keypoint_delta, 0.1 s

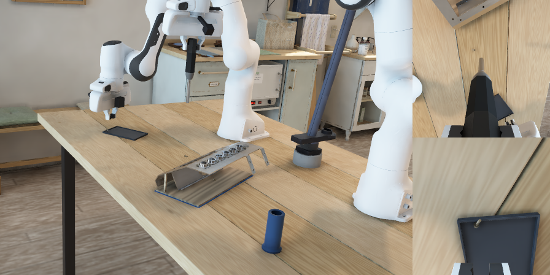R -327 527 1786, 0 100 0, 50 0 87, 13. L -29 202 1534, -1 100 1, -87 0 -50, 28. Camera 595, 3 31 95, 100 -8 0

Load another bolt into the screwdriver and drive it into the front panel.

R498525501500500497495501500 L500499500524501514476500486
